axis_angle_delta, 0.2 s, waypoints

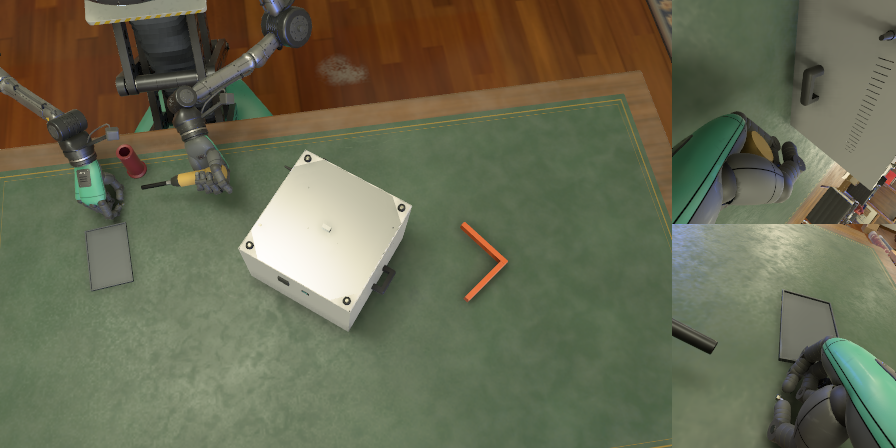R 477 -119 1, 6 30 -95, 98 -19 0, 2, tips 18 35 106, 18 60 108, 6 43 74, -10 40 66, -22 39 59. L 547 129 132, 99 0 17, -16 -35 93, 0, tips 36 -63 103, 20 -36 70, 5 -34 70, -9 -33 62, -22 -32 59. Base. Camera 1094 311 1296, -36 5 -93, 14 99 0

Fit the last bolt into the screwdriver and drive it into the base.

right position: 0.0 0.0 -0.3; rotation: -0.01 -0.95 -0.31 0.2; gripper: 0.1; thumb: 0.0 0.0 0.0; index: 0.0 0.0 0.0; middle: 0.0 0.0 0.0; ring: 0.0 0.0 0.0; little: 0.1 0.0 -0.1
left position: -0.1 -0.1 0.1; rotation: -1.00 -0.02 0.04 0.1; thumb: -0.2 -0.3 -0.2; index: 0.2 -0.8 -1.4; middle: 0.0 -1.0 -0.9; ring: -0.1 -1.0 -0.5; little: 0.1 -0.8 -1.1
base: 0.0 -0.1 0.0
